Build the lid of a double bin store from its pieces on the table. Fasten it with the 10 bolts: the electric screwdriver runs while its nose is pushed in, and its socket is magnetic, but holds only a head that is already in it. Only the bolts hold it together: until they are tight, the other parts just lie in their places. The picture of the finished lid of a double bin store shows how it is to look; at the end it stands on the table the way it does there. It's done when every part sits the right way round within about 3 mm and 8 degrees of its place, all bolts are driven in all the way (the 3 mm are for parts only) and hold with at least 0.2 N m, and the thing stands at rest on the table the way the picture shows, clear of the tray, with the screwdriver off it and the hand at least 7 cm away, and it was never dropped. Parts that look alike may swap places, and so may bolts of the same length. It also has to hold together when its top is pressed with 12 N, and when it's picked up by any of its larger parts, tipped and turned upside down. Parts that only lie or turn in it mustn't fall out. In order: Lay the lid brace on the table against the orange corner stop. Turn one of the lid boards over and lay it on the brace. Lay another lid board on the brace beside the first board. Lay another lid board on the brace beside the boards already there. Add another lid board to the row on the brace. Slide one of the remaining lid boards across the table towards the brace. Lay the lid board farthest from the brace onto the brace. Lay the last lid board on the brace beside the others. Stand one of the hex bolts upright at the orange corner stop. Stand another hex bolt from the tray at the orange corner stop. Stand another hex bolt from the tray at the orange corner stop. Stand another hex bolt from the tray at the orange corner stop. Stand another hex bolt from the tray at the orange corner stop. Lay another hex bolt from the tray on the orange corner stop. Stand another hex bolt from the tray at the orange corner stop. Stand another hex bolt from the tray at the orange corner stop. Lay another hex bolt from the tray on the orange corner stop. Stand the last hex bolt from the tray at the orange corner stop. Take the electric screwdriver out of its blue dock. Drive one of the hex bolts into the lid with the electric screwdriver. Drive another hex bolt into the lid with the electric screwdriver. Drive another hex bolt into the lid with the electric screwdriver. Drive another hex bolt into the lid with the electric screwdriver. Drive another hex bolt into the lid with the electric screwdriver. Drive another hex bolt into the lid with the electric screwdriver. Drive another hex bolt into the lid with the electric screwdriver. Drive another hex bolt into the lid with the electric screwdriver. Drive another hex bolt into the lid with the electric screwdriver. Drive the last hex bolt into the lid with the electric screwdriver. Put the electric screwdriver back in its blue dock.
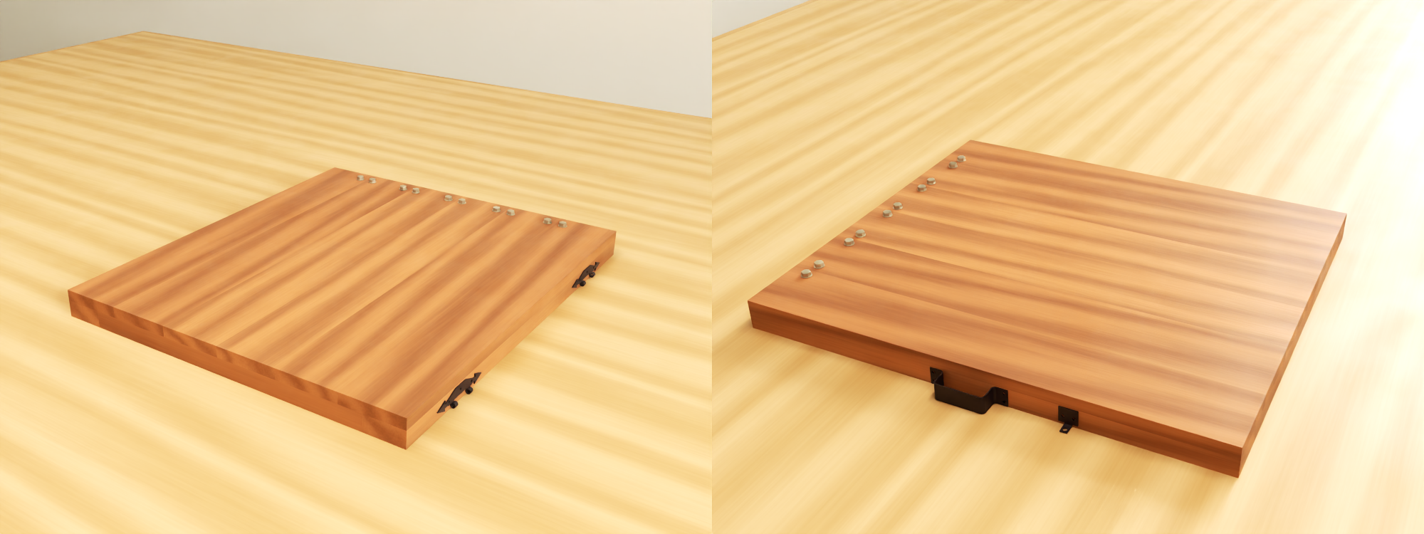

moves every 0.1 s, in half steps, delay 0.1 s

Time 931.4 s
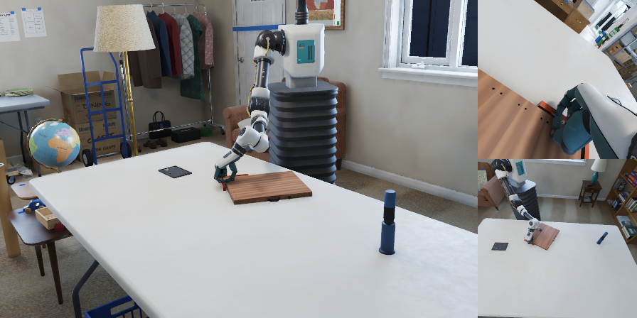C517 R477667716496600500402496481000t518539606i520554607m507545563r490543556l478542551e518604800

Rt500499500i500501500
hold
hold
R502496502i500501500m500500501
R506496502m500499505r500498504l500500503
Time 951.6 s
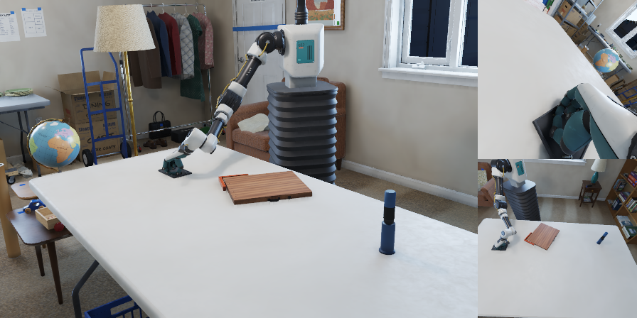C517 R415671762490599504407489535000t518540604i519554606m506544565r490541558l479540552e484597817

Rt499498502i499502502m500501500r500501500l500501500
Rm500500504r500500503l500500503
R502498502t500500501i500499500m500499506r500499504l500499504
Rt500502499i500497498m500499504r500500503l500499502
Rt501503499i501496498m500500501r500501500
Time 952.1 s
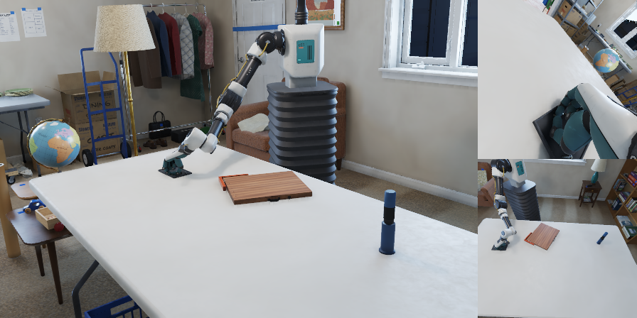C517 R415671762490599504407489535000t518540605i519554607m507543569r490541561l479540555e484597817

Rt500502499i500497499m500501498r500501499l500501499
hold
Ri500498499
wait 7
R502496502
hold
hold
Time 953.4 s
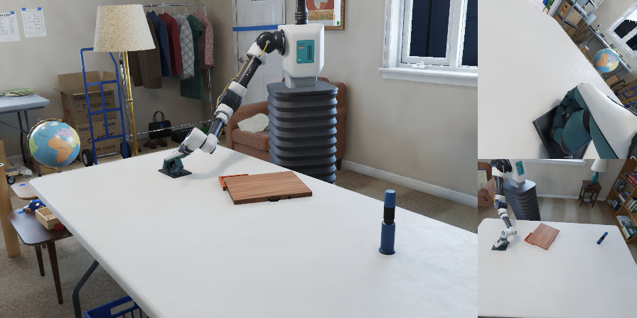C517 R415671762490599504407489535000t518540605i519553607m507544567r490542560l478541554e484597817

hold
hold
hold
hold
hold
hold
hold
Rt500502499
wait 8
R502494500
R502490500
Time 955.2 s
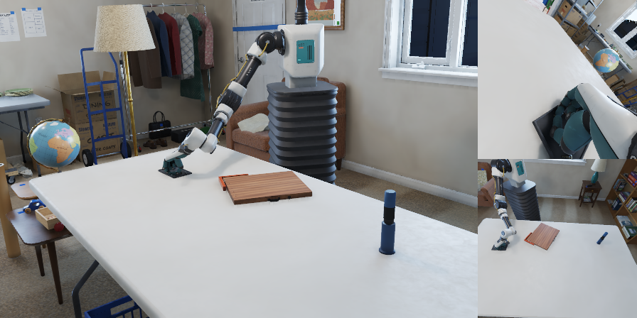C517 R415671762490599504407489535000t518540605i519553607m507544567r490542560l478541554e484597817

R502484500t500503499r500500499
R502480502i501497499m500500499l500500499
R502476502t501504498i501496498m500500498r500500498l500500498
R504472500t501505498i501495498r500501498l500501498
R510466497m500501498r500501498l500501498
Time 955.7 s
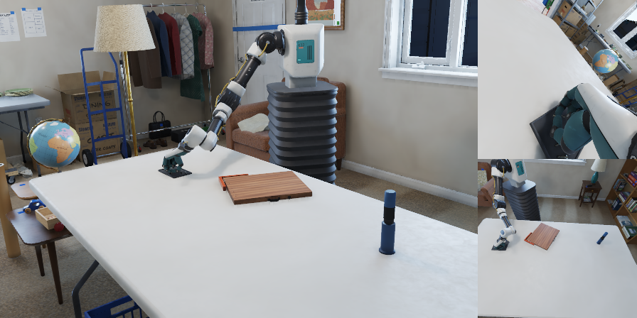C517 R415667762490599504407489535000t518541605i519553607m507544565r490542558l478541553e482597820

R521462489500498500500m500501498r500501498
R536458474500496500500t501506497i501495497
R553460458500492498500l500500499
R569466445500486498500m500500499
R580472441500480498500
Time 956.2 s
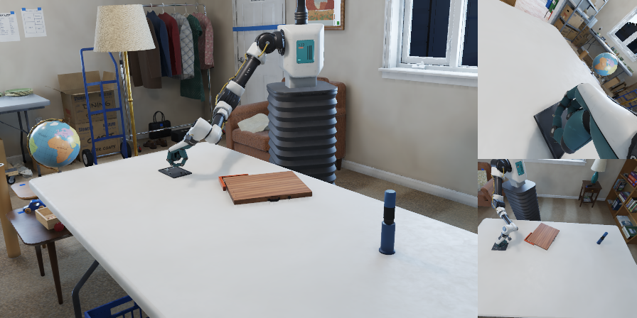C517 R427658753490600503404490528000t518541606i519553608m507545563r490543556l478542551e483598821

R584478438500478498500
R586482438500476496500
R588486434500476496500
R588490432500476496500
R586494432498476496500
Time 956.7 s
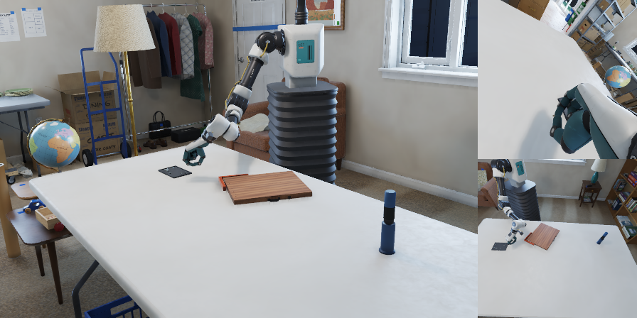C517 R447655738493600501401493510000t518541606i520553608m507545563r490543556l478542551e495603814

R584498434498476498500
R580502439500476498500
R574504443500478498500
R567506447500480496500
R561508454500484498500
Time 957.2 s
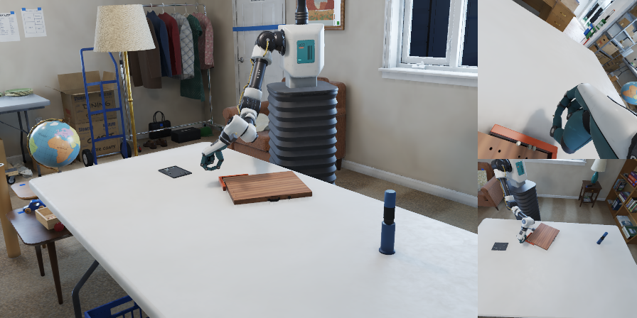C517 R466656723495600500401495490000t518541606i520553608m507545563r490543556l478542551e509605805

R554508460500486498500
R544510469498490498500
R534510476498492498500
R529512482
R517512489
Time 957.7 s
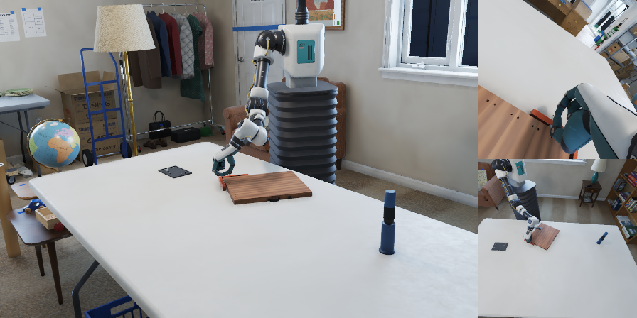C517 R476659715496600499402496482000t518541606i520553608m507545563r490543556l478542551e517603799

R510510495
R504504500
hold
hold
R500496502500498500500
hold
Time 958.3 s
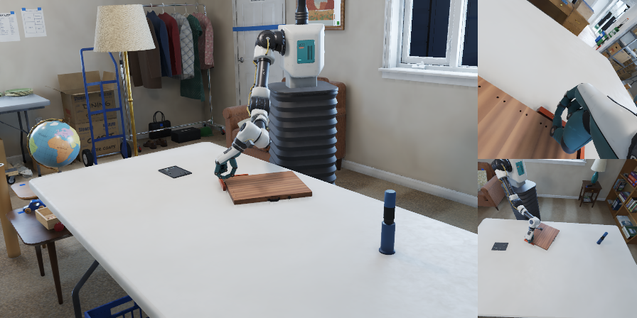C517 R477661714496600499402496481000t518541606i520553608m507545563r490543556l478542551e518603798

hold
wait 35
Rt502506497
hold
R502498502t501505497
R500506504
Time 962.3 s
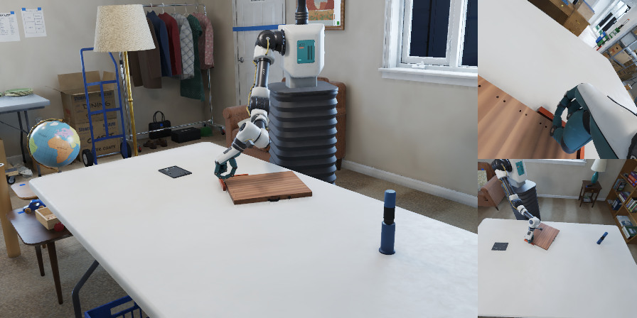C517 R477661714496600499402496481000t519541606i520553608m507545563r490543556l478542551e518603798

R500514504
R498518504t501504498i500496498
R500514500
R500510500
R502506502
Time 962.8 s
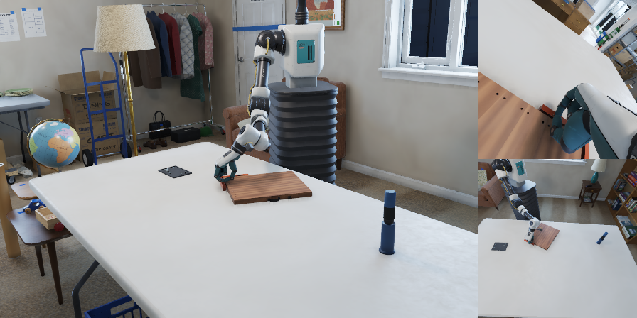C517 R477665714496600499402496481000t519541606i519553608m507545563r490543556l478542551e518603797

hold
hold
R500496502
hold
hold
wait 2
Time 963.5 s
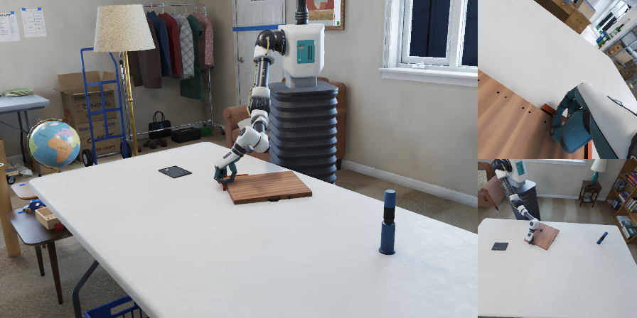C517 R477666714496600499402496481000t519541606i519553608m507545563r490543556l478542551e518603797

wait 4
Rt500503498i500497498
Rt500501499i500499499
Rt500499500i500501500
Rt500497500i500503500
hold
Rm500499503r500499502l500499502
Rm500498507r500497504l500499503
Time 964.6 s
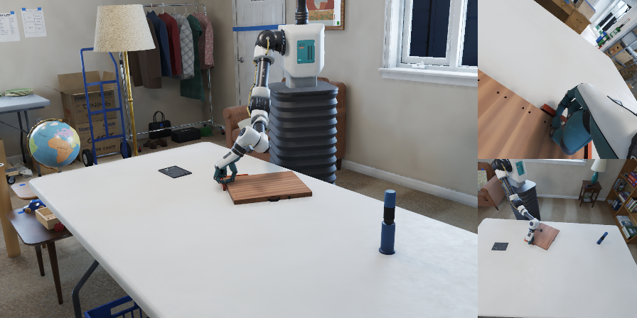C517 R477666714496600499402496481000t518538606i519556608m507545563r490543557l478541551e518603797

Rt499499500m500498507r500498506l501498506
Rm500499507r500499504
R504498502m500500505l500500503
R506498504m500501503r500500502l500500502
Rm500501502r500500502l500500502
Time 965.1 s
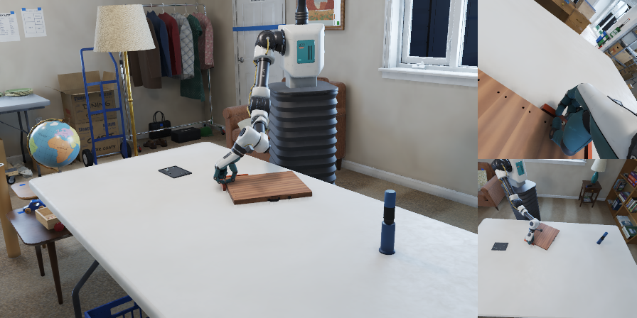C517 R477667714496600499402496481000t518537606i519556608m507543573r490541562l478540557e519603797

Rr500500504l501499502
R496496500
R492496499
R492494499
R496496502
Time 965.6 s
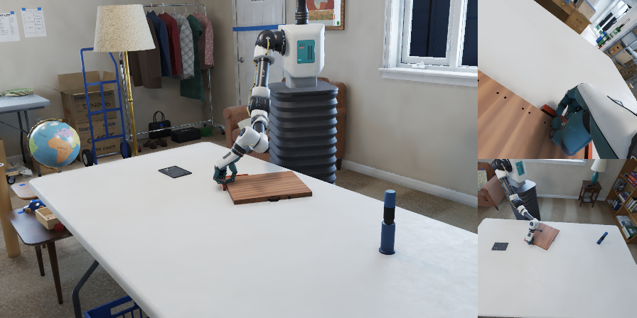C517 R476667714496600499402496481000t518537606i519556608m507544574r490541566l479539559e518602797

hold
hold
hold
R502496502
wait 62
Rt500498500i499502500
R502494502
R502492502
R502488502
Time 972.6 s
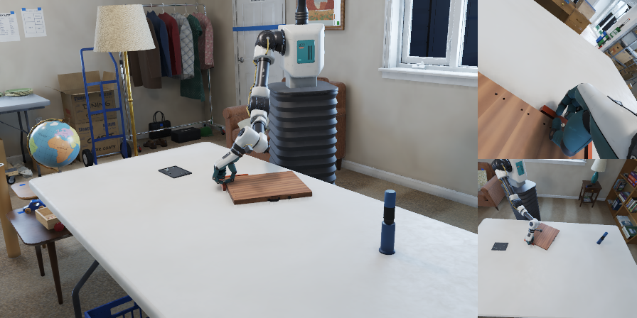C517 R476666714496600499402496481000t518536606i518558608m507544574r490541566l479539559e518602797

R502484502
R502480502
R502476502
R502472504500496500500
R500466506500490502500
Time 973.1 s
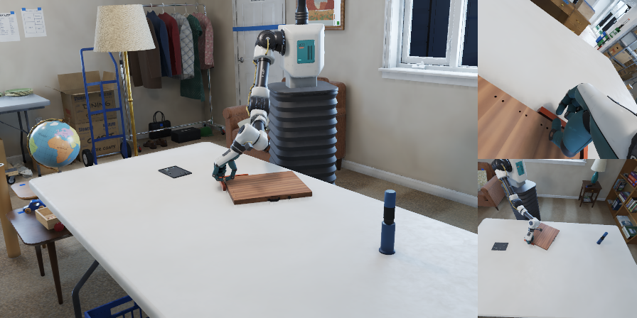C517 R476663714496600499402496481001t518535606i518558608m507544574r490541566l479539559e517603799

R501468508498476502500
R499474510498460502500t500497500i500504500
R499482512498446502500t499485502i498515500
R499486514498436504500t498483502i498519500
R501488514498432504500
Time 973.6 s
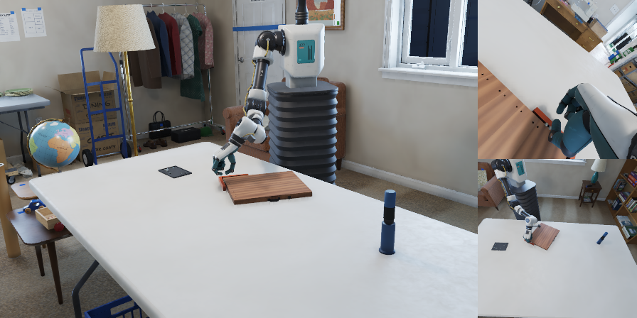C517 R476657716495600497413494452013t517527607i517567608m507544574r490541566l479539559e510608811

R501490514496430502500t498493500
R499492512496432502500t499497499
R499494514496432502500
R499494512496432500500t501499499
R499496512496436500500
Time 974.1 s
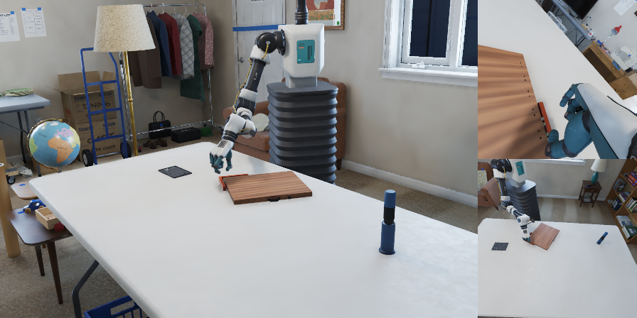C517 R475656719495600492455491411029t515517607i516578608m507544574r490541566l479539559e496606825

R499498510496442500500
R499500508498448500500
R498500506498454498500
R500502506498460498500
R500504506498468498500
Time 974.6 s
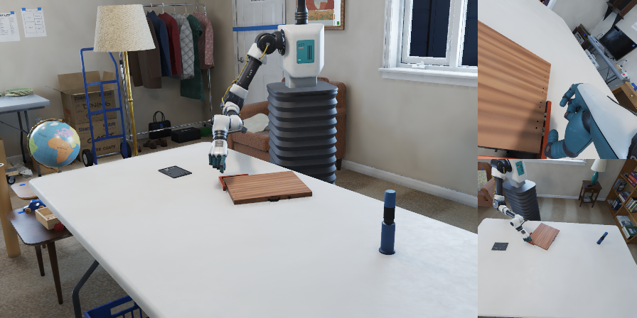C517 R475656721500599489501489401029t516516607i516578608m507544574r490541566l479539559e484600829

R500504506498474500500
R500506506498480500500
R502508504500488500500
R502506504
R502502502
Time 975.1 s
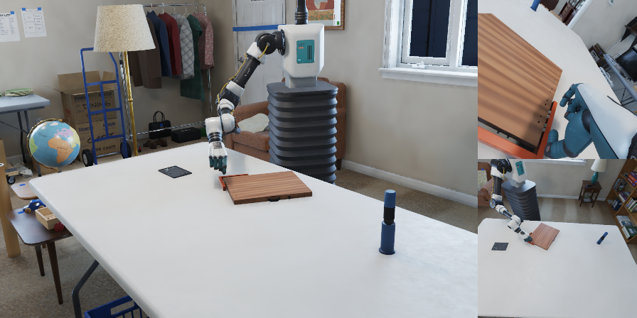C517 R475659722502599488518488402029t516516607i516578608m507544574r490541566l479539559e481598828

hold
hold
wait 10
R502504500
R502514496
R502522496500498500500
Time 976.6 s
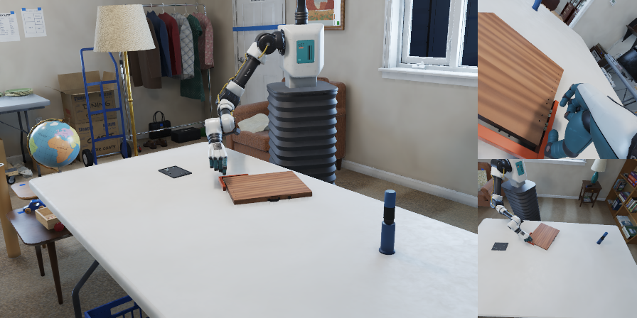C517 R475660722502599488518488402029t516516607i516578608m507544574r490541566l479539559e482599828

R502524496
R502522498
R502516498
R502508500
R502502500
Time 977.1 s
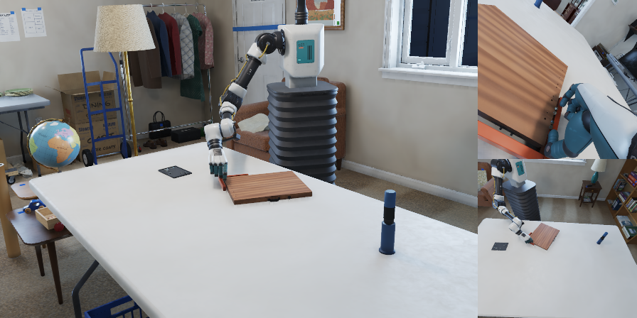C517 R475666721502599488519488403029t516516607i516578608m507544574r490541566l479539559e485600825

R502498498
hold
R504496498
R504496496
hold
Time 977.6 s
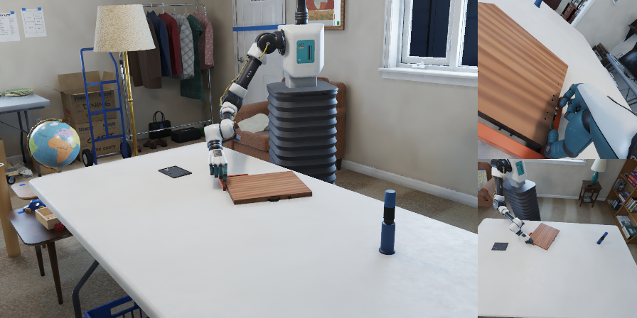C517 R475666720502599488519488403029t516516607i516578608m507544574r490541566l479539559e485601824

R504496496
hold
R504496498
R504498498
R504498496
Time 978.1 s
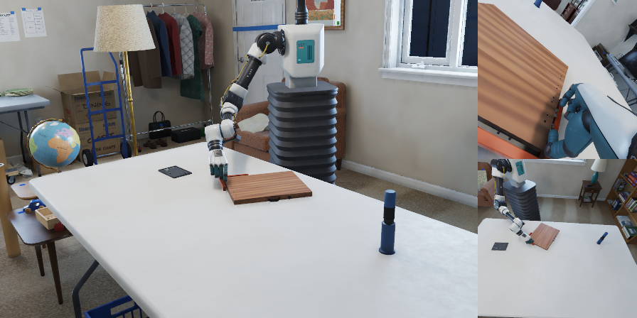C517 R475666719502599488519488403029t516516607i516578608m507544574r490541566l479539559e486601823

R502496496
R502496498
R502496498
R502498496
R502496496
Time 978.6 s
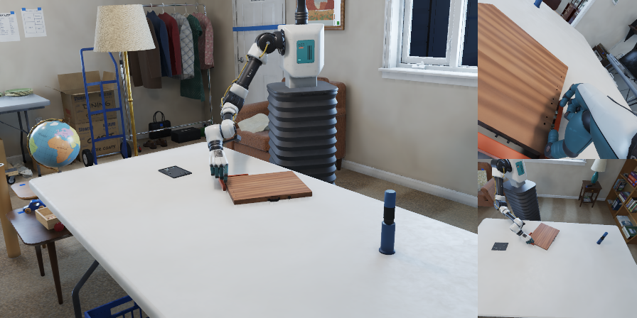C517 R475666718502599488519488403029t516516607i516578608m507544574r490541566l479539559e487601822

R504496496
R504498496
hold
hold
R502498500
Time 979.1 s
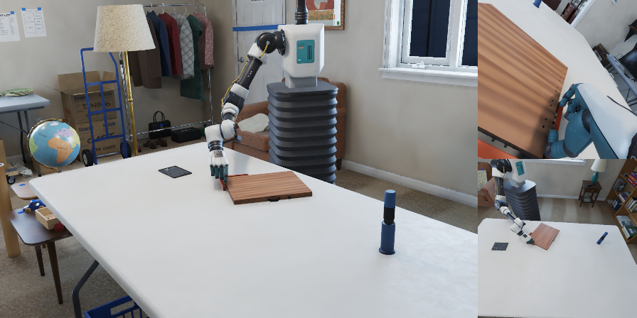C517 R476666717502599488519488403029t516516607i516578608m507544574r490541566l479539559e487601821

hold
hold
hold
hold
hold
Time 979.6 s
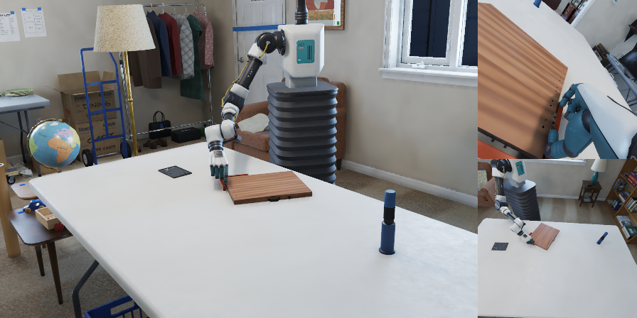C517 R476666717502599488519488403029t516516607i516578608m507544574r490541566l479539559e487601821

hold
hold
hold
hold
hold
